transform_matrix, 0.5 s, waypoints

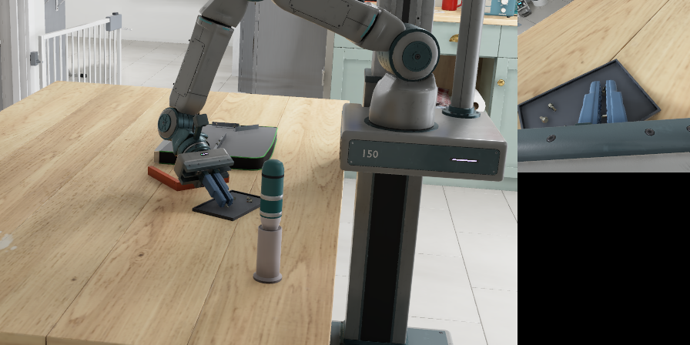R 340 -357 22, 68 56 -48, 63 -77 -1, 6. Base. Camera 1964 -151 581, -95 -8 -29, -10 99 4
matrix: 0.378 0.632 0.676 0.340 0.296 -0.774 0.559 -0.357 0.877 -0.012 -0.480 0.022; gripper: 0.006
base: 0.000 0.000 0.000

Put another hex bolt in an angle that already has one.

matrix: 0.463 0.555 0.691 0.332 0.224 -0.827 0.515 -0.356 0.858 -0.083 -0.507 0.052; gripper: 0.000
